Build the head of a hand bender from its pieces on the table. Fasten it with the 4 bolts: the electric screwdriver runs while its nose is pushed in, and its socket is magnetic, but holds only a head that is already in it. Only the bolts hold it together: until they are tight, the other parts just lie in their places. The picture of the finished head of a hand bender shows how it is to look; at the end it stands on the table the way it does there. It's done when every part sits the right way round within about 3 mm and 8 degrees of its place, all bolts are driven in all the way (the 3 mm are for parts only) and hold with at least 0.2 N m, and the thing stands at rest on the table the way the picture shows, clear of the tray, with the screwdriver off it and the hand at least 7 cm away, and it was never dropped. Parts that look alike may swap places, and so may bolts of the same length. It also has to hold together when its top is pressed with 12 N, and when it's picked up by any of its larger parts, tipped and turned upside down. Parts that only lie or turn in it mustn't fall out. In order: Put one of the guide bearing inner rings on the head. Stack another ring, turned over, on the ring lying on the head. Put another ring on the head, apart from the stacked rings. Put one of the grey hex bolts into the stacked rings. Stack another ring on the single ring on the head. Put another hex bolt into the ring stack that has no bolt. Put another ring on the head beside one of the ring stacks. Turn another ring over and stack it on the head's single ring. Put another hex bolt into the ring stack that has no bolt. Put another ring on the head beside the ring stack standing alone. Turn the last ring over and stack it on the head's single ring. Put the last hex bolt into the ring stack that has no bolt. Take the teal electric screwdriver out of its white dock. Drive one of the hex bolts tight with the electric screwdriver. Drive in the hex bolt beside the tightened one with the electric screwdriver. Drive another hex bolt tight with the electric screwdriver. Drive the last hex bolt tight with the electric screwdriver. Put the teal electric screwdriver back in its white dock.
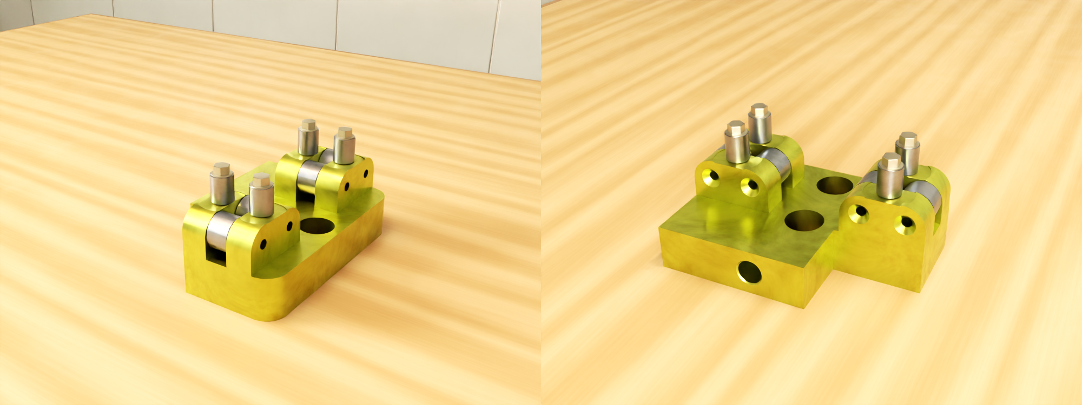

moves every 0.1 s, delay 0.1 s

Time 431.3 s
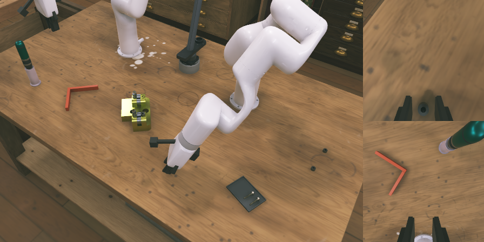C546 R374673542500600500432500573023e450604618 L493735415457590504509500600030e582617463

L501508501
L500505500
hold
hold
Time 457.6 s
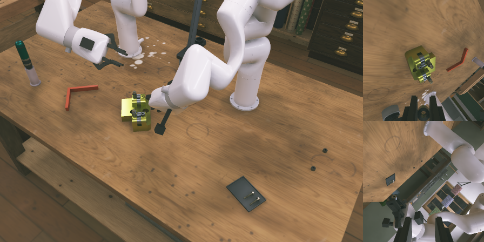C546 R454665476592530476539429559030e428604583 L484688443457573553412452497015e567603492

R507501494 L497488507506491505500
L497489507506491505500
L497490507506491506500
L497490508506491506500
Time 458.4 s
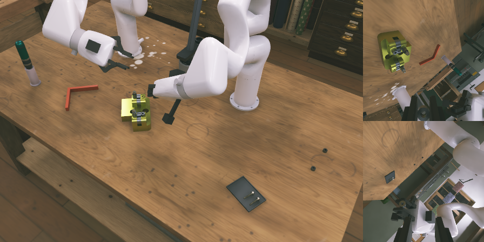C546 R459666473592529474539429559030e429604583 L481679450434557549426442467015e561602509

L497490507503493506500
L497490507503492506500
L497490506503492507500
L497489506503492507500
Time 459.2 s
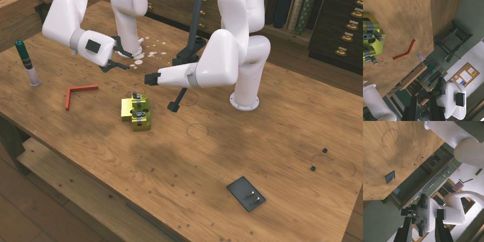C546 R458666473592529474539429559030e429604583 L479670455415539535448433447015e556606528

L487492514500494506500
L481495516500495504500
L482497515
L486498511500499501500
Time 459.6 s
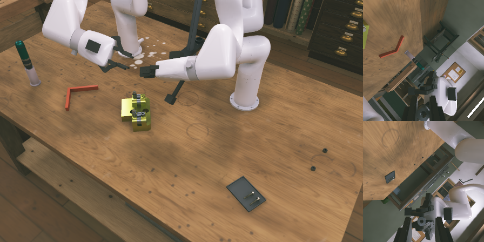C546 R458666473592529474539429559030e429604583 L474666460409531527458430442015e556610539

L493500505
hold
hold
hold
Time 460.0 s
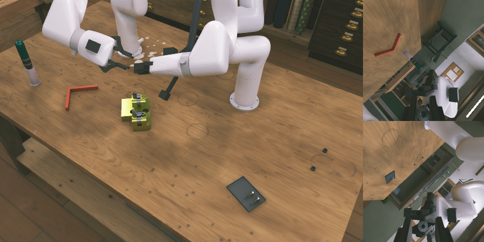C546 R458666473592529474539429559030e429604583 L470666463409531527459429442015e556611542

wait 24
R502500499
R505500496
R509501495
R510502494499499500500
R509501494
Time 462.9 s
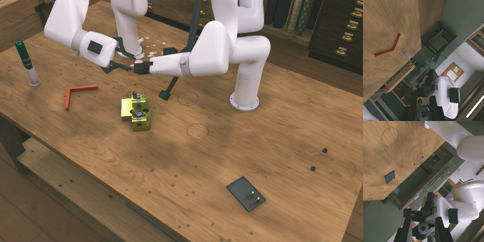C546 R461666471592529474539429559030e429604582 L470666463409531527459429442015e556611542

R508500495
R506500496
R505500496
R503500497
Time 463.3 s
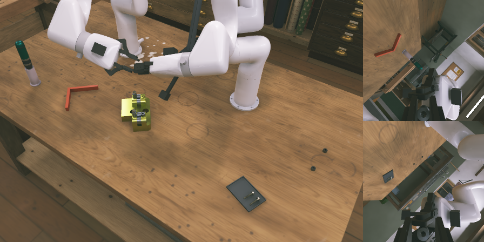C546 R464666469592529474539430560030e429605580 L470666463409531527459429442015e556611542

hold
hold
R500500500500500500478
hold
hold
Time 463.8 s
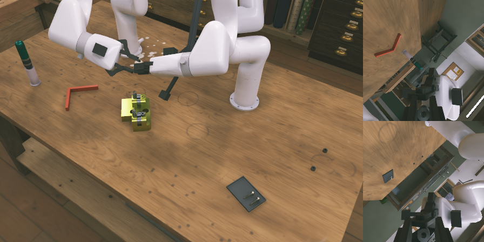C546 R465666469592529474539430560030e429605580 L470666463409531527459429442015e556611542

hold
hold
hold
hold
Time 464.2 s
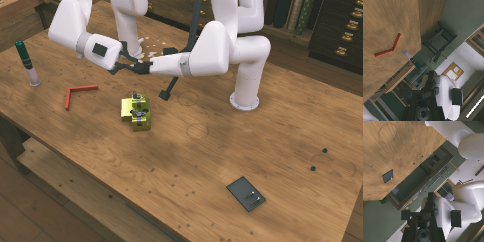C546 R465666469592529474539430560015e429605580 L470666463409531527459429442015e556611542

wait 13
L500500500500500500515
L500500500500500500513
hold
hold
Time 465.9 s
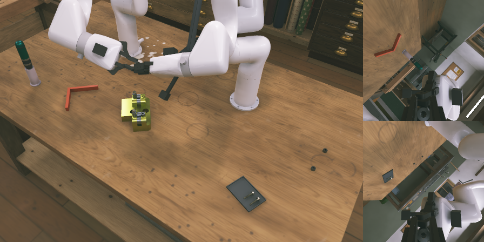C546 R465666469592529474539430560015e429605580 L470666463409531527459429442020e556611542

hold
L503499497
L507499494
L515500488e496497492
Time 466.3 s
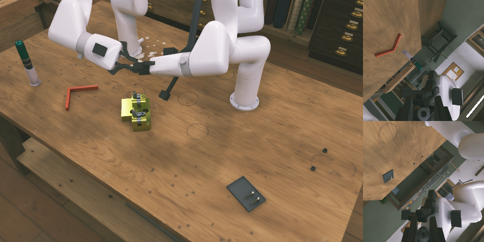C546 R465666469592529474539430560015e429605580 L470666463409531527459429442028e556611542

L520501485
L522500484
L519499487
L515499489
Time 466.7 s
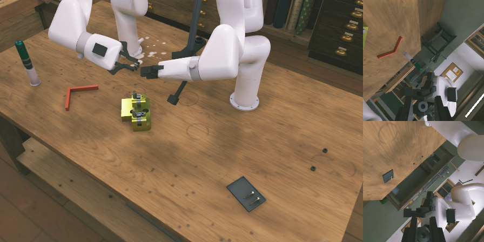C546 R465666469592529474539430560015e429605580 L477666457409530527460429442028e556610538

L510499494
L504499498
hold
hold
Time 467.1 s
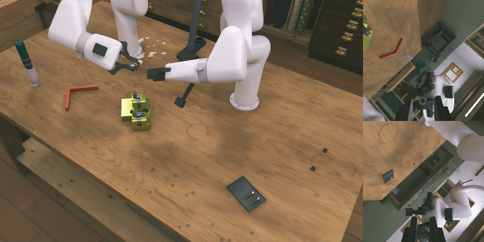C546 R465666469592529474539430560015e429605580 L482666454409530526460429442028e556608536

L500501500
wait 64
L500500500500500500488
R500501500500498502500 L501501497501499500500
R500504501500495504500 L503504493501497499500
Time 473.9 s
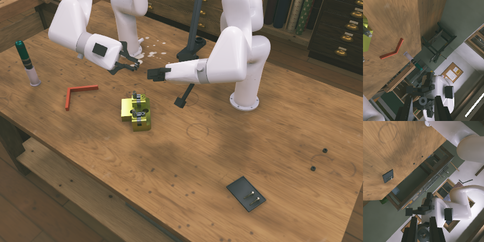C546 R465666469592529474539430560015e429605580 L482666454409531527459429442028e556608535

R501507501500491507500 L506509484501493496500e494501499
R501511501500488510500 L510513475502489494500
R501512501500485512500 L514516468503486492500
R501513502500485513500 L517518466504484491500
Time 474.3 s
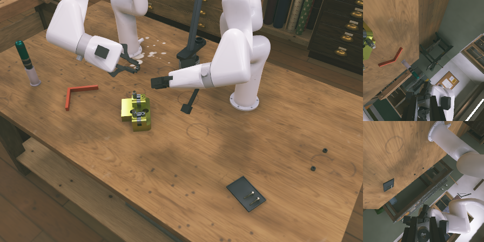C546 R465669469591540487538435565015e427606576 L485670446408535517463433435016e554608534

R501513502500485513500 L518518466504483491500
R502512502499485513500 L519519467504483491500e491501496
R501513501499485513500 L520519469505484491500
R501513500498486514500 L521518470505484491500
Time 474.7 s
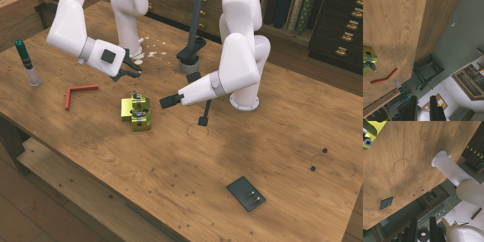C546 R465675470583556506534442574015e426610569 L493678432412547498471442424016e552608532

R501513501499486514500 L523517472505484491500
R501512501498486514500 L525517473506484490500e492501495
R500512501498487514500 L526518475506484491500
R500513501498487514500 L527519476506484491500
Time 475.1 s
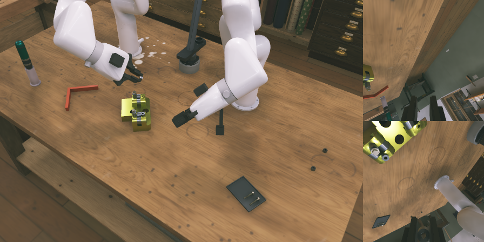C546 R465680470568571519529450582015e427613563 L503685421420558484483453414016e550608529

R500512501497487515500 L530521478507484491500
R500513501497487515500 L532521479507484491500e496498488
R501512501496488515500 L533521481508485491500
R501514501497488516500 L534520482508485492500
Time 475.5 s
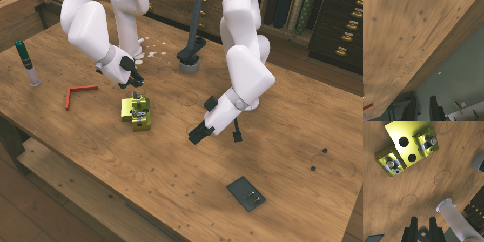C546 R465686470547584526522460589015e430615559 L516694412433569474498463407016e549607524

R501513500496488516500 L536519482509484492500e501497481
R500512499495488515500 L535519483509485492500
R499512500495489515500 L535520482509485492500
R501513501495489516500 L536522483510485493500
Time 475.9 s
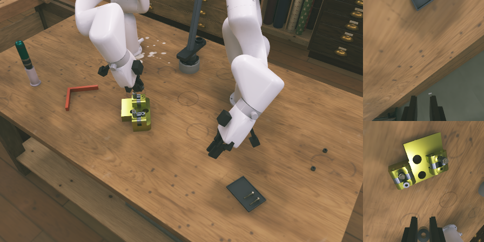C546 R465691470523594527514469594015e435616558 L531702404447580471516475404016e550605515

R502513501494489516500 L535522483510486493500e519495468
R501512500493490516500 L537521483511486493500
R500513501493490516500 L537521484512486494500
R500513500493490516500 L540520483512485494500
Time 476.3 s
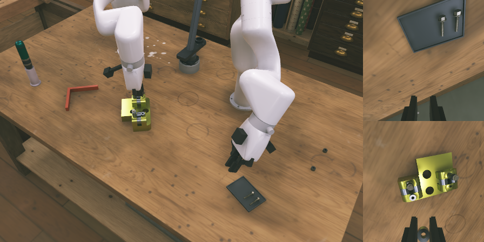C546 R465697470497598520506480598015e440615559 L547711397461588475533488406016e559602502

R501513500493491516500 L533521485509488495500
R500513500492491516500 L527525486508490496500
R501516500491492516500 L517529492506493498500
R501520499491492516500 L511530496504496498500
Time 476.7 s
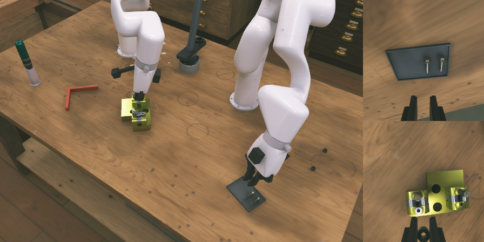C546 R465702470473596508496491599015e444614561 L560721391469593482548499412016e585605488

R502526500493494513500 L506526500
R501531500495496509500 L502517501
R498528500497498504500 L501509502
R500518501
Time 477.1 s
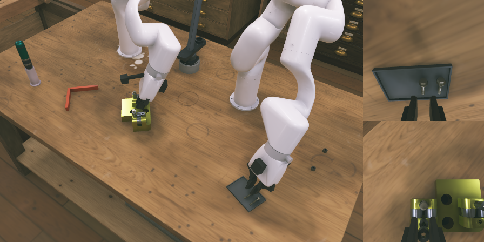C546 R466713470458591497489498599015e449615560 L562730391471594483550500413016e592609481

R501508500 L500501500500499500500
R500504501500500500500
hold
hold
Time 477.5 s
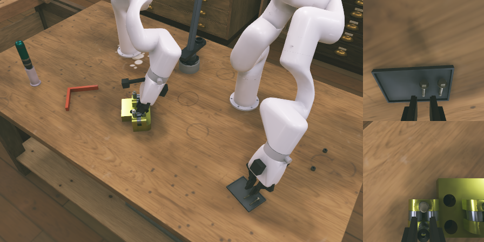C546 R466717470458590496488499599015e449616559 L562731391471594483551500414016e592609480

hold
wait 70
R500501500 L500501500
R500504500 L501505500500501500500
R499507500 L501509500500502500500
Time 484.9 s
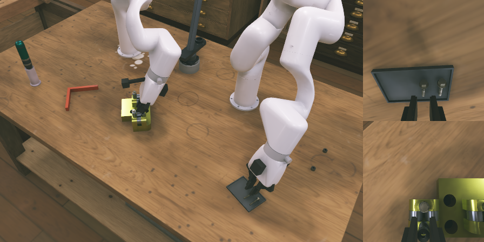C546 R466717470458590496488499599015e449616559 L562731391471594483551500414016e592609480

R499507500 L501510500
R499505500 L500509500
R500504500 L500508500
R500504501 L501506500
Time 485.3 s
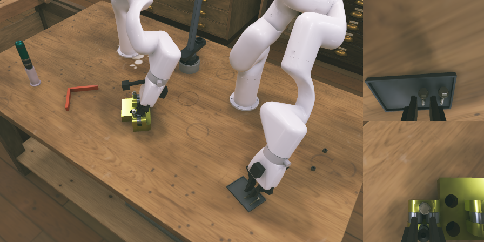C546 R466719470458590496488499599015e449616558 L562735391471594484549500413016e593611477

R500502500 L500503500
hold
hold
L501500500500500500490
hold
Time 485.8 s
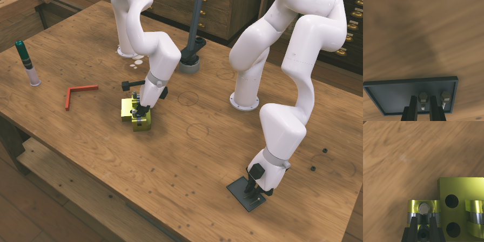C546 R465720470458590496488499599015e449617558 L562736391471594484549500413016e594612476

L500500500
hold
hold
hold
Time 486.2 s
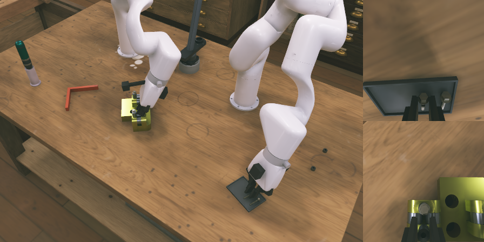C546 R465720470458590496488499599015e449617558 L562736391471594484549500413014e594612476

hold
hold
hold
hold
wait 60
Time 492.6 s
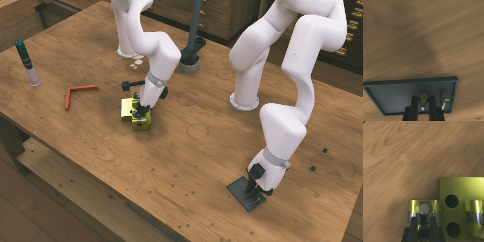C546 R466720470458590496488499599015e449617558 L562736391471594484549500413014e594612476

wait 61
R500501500500500500515
R500501500500500500508
hold
hold
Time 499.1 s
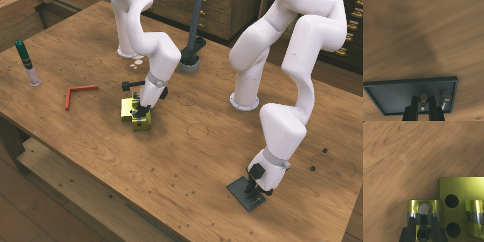C546 R466720470458590496488499599024e449617558 L562736391471594484549500413014e594612476

R500496500 L500497500
R500490500 L500491500
R498482502 L499482500
R494473505500500499500 L496471502500502499500
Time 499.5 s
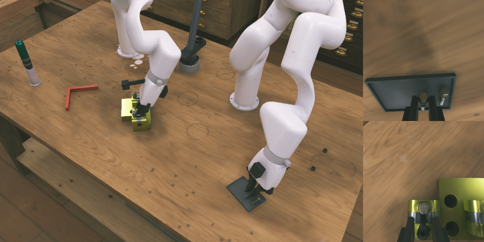C546 R466718470458590496488499599023e449616559 L562734391471594483549500413014e593611477

R486468511500500498500 L490469503501506497500e483487520
R475473521501500496500 L480478506503512494500
R466479529501500495500 L474488508504515492500
R460481530501501495500 L469492508504517491500
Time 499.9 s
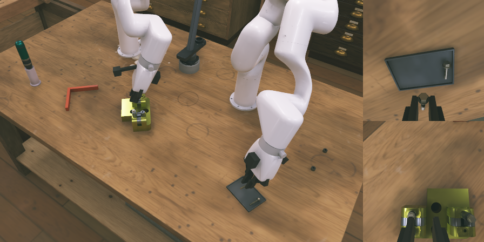C546 R458706477461592496488499599023e445610568 L556723393474596489539499408014e587606484

R462482531501500495500 L469495508503516491500
R460483532501500494500 L467495507502517491500
R462485532501500494500 L469495507501517491500
R462485531501501495500 L472495506501516491500
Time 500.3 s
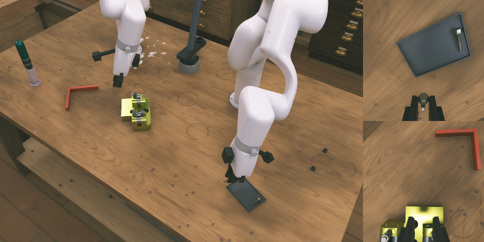C546 R441699489469595496488500599023e440603587 L543721396486599497515499401014e581606483

R461485531501501495500 L470496509501517491500
R459484532501501494500 L468495508500517490500e493503492
R461485533501500494500 L469495509499517490500
R461485532501500495500 L470495509498517490500
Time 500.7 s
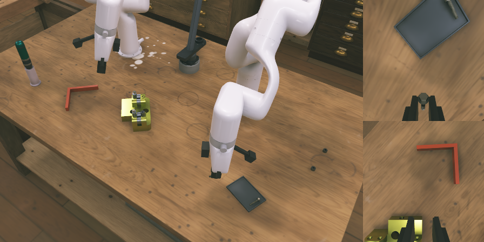C546 R425692503476597498488500599023e438601604 L531719399499600500491500400014e578607480

R460485531501500495500 L470495509498517491500
R459485531501500494500 L471495509498517491500
R460484530501500494500 L473495510497516491500
R460485531501500495500 L472495512496516492500
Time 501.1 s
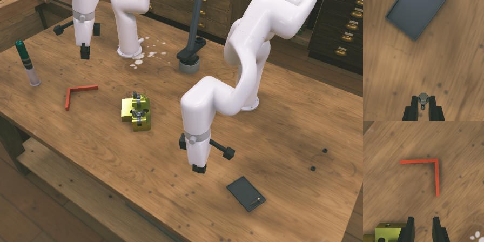C546 R408686516484599498488500599023e438603618 L518717402512599495466500406014e574608477

R460484531501500495500 L474496513495517492500e491501499
R460485533501501495500 L475495514495517492500
R463486531501500495500 L477495515495516492500
R461486532502500495500e498502507 L478494516494517492500
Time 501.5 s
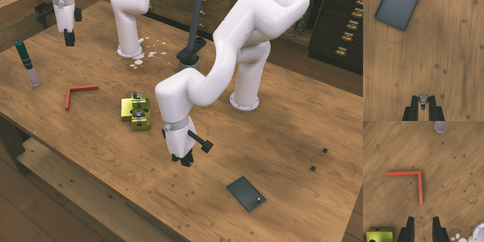C546 R391680529492600499488500599023e439605626 L508715408521597485445499417014e569608477

R466486527502500495500 L480495515494517493500
R470488524501501496500 L480496516493516494500
R477491518501500497500 L480496518493516494500
R485494512501500498500 L480495520492517494500
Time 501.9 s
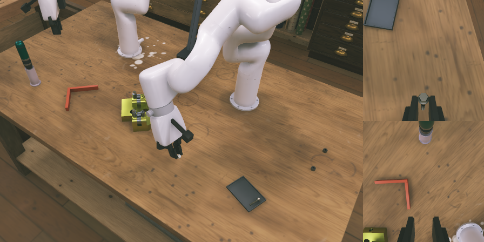C546 R377674540499600500488500599023e438606629 L499713415525592470426499433014e565607479

R492496506 L482495520492517494500
R496498503 L482495522492517495500
L484495522492516496500
L485495524491516497500
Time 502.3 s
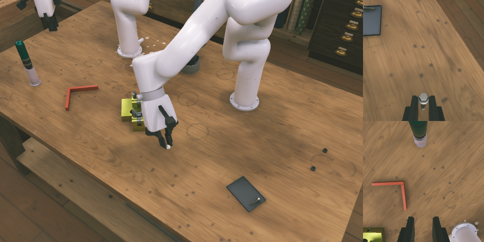C546 R374673543500600501488499599023e438606628 L491711423523586454412499453014e562605485

L484494527491517497500
L486495527491517497500
L487495527491517498500
L487495528491517499500
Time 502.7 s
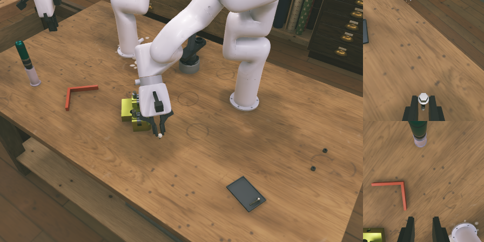C546 R374673543500600501488499599023e438606628 L485709434514578439403499476014e560603496

L488495528491516499500
L488495529491516499500e502500540
L487495530491517500500
L488495530491517501500
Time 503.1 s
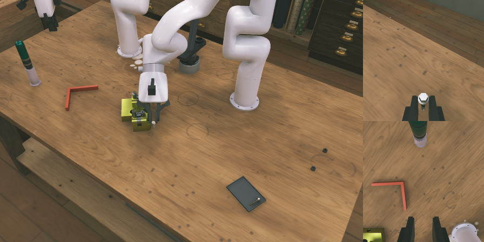C546 R374673543500600501488499599023e438606628 L479706446499568427400498501014e561602511

L489495531491517502500
L488494531491517502500
L489495529492516502500
L488495531492516503500
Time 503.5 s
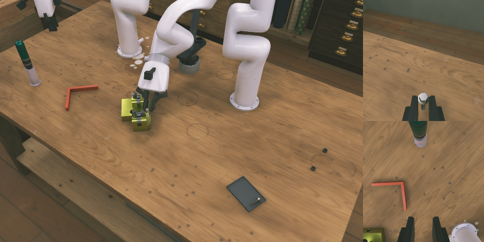C546 R374673543500600501488499599023e438606628 L474704459478558421403498525014e564604528

L489496530491516504500
L489500530492516504500
L491509523494513503500
L494520513496508502500
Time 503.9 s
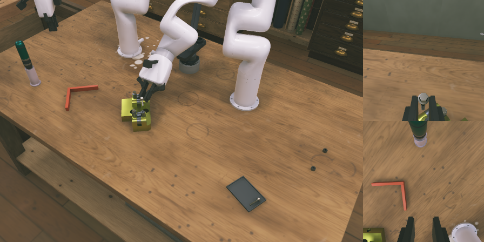C546 R374673543500600501488499599023e438606628 L469704471458547423412498547014e568609540

L498525503
L500520501
L500511501
hold
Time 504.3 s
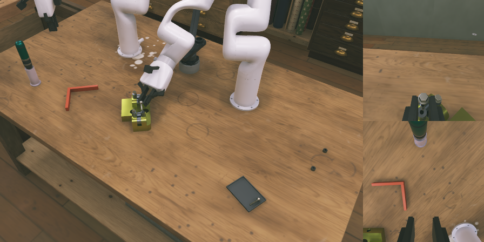C546 R374673543500600501488499599023e438606628 L468712474454544423414498551014e561610541

L500501500
hold
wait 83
L500502500
L501503500
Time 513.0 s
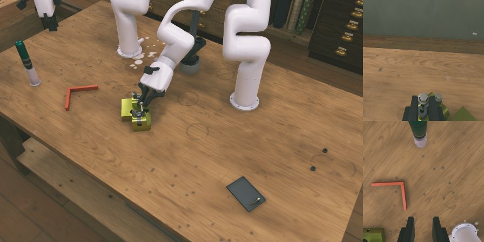C546 R374673543500600501488499599023e438606628 L468713473454545423414498551014e560610541

L501503500
L501503500
hold
hold
